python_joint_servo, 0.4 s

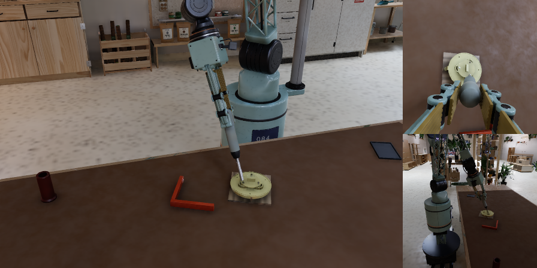R joints 52 10 138 48 34 -152, 437 -297 228, 40 16 -90, 80 -53 26, 36. Torso joints 8. Base. Camera 1366 -654 736, -83 25 -49, 29 96 0
arm.servo_j([0.911, 0.172, 2.411, 0.829, 0.593, -2.655])
arm.gripper.move(0.036)
torso.move(0.008)
base.move(0.000, 0.000, 0.000)

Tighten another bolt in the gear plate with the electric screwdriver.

arm.servo_j([0.914, 0.171, 2.411, 0.832, 0.596, -2.660])
arm.gripper.move(0.024)
